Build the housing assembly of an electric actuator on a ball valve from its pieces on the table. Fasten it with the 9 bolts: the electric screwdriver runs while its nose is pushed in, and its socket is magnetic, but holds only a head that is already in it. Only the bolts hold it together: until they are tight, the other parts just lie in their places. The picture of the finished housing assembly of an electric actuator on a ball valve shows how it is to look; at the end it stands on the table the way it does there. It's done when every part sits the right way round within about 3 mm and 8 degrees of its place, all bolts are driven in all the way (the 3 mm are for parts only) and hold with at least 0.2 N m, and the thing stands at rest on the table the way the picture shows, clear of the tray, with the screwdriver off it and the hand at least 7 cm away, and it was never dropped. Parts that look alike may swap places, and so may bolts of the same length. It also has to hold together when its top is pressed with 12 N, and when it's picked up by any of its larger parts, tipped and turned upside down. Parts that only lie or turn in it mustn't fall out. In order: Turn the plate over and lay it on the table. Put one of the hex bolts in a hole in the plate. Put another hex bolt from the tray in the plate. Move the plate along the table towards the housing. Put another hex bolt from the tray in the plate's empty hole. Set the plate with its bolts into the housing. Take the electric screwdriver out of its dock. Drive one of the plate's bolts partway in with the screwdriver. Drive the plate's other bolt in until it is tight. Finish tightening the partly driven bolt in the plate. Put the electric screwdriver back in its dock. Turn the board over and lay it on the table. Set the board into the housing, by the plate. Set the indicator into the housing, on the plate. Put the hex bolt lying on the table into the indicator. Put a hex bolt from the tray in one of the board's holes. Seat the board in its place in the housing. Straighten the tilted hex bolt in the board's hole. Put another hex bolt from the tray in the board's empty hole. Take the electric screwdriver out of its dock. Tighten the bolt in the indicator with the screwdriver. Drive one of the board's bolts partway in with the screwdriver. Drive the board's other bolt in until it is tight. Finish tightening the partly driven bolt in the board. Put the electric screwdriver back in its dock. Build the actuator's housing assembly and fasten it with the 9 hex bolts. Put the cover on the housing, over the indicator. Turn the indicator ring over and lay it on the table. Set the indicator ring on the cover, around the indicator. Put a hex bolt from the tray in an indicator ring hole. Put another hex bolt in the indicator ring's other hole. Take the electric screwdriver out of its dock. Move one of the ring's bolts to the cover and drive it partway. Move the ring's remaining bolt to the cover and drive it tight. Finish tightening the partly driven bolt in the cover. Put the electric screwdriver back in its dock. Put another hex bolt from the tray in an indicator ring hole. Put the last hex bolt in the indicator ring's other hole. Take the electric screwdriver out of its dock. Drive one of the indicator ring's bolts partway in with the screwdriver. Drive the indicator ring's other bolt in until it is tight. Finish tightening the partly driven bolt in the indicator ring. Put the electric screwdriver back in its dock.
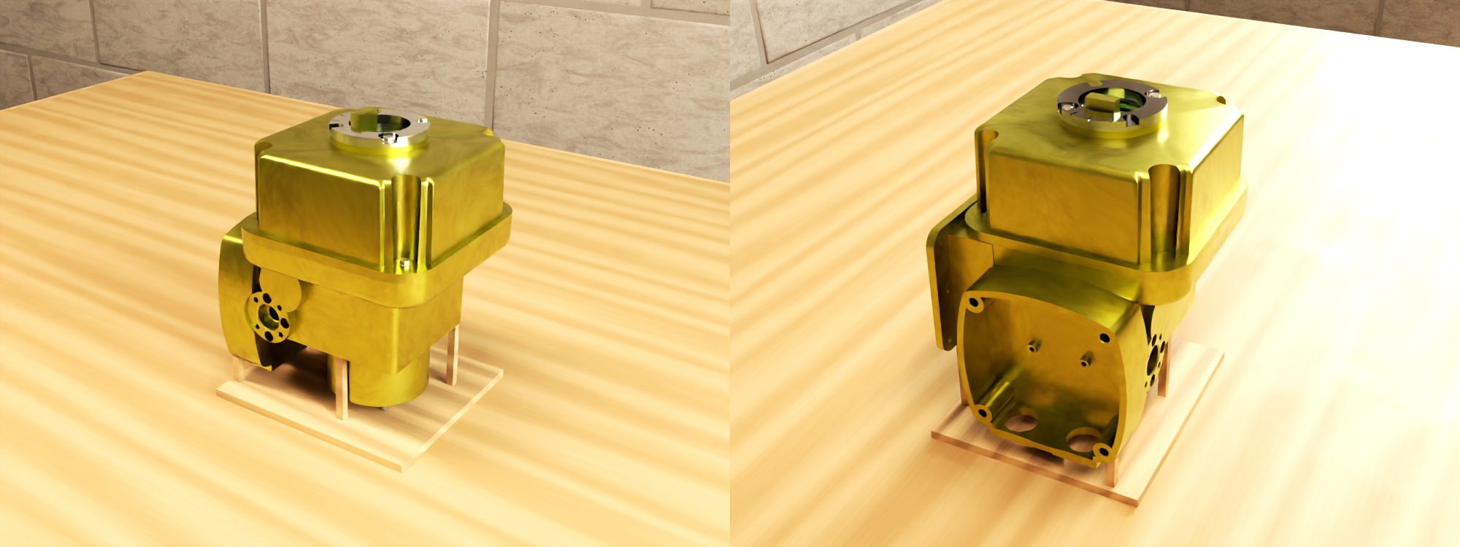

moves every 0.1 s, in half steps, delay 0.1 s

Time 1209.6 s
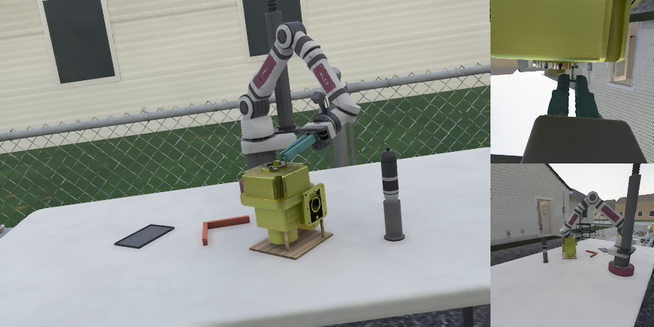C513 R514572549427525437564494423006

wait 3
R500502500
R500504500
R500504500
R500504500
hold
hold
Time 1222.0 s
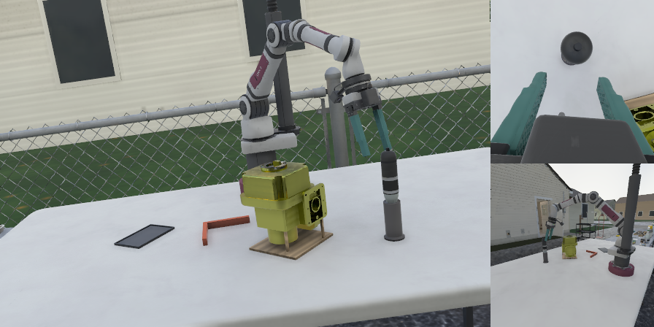C513 R569576546514595473412500453055

hold
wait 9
R501504498
R504512493
R507522488
R508530484
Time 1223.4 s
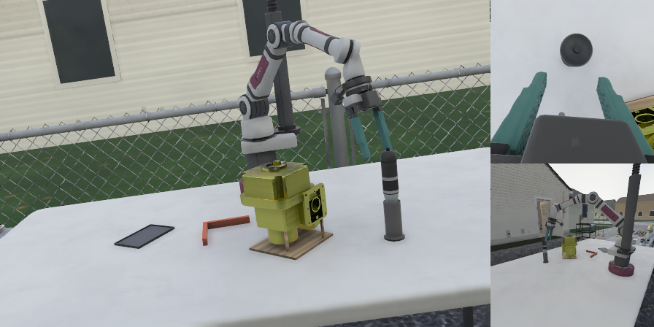C513 R570578545514595473412500453055

R512538481
R513544476
R513540476498500499500
R513532476
R510522481
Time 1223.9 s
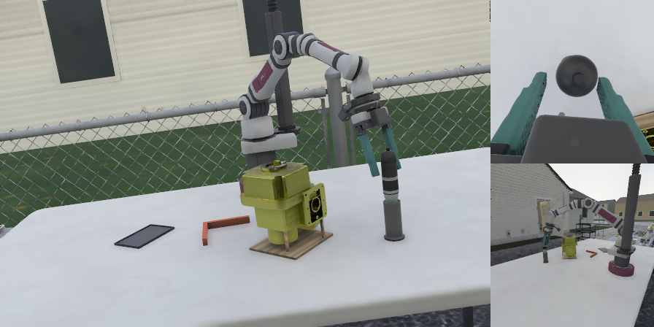C513 R573588540514595473412500453055

R506516484500500500460
R504510489500500500460
R502506493498500500460
R503502495498500499460
R501500498500500498490
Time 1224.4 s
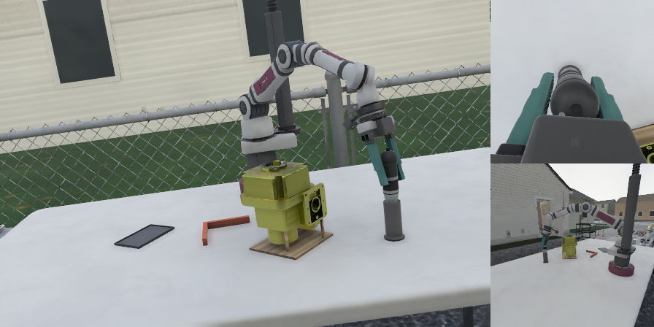C513 R574592536514595472412500453036

R501500498500500500490
R501500498500500500490
hold
R502500500498500499500
hold
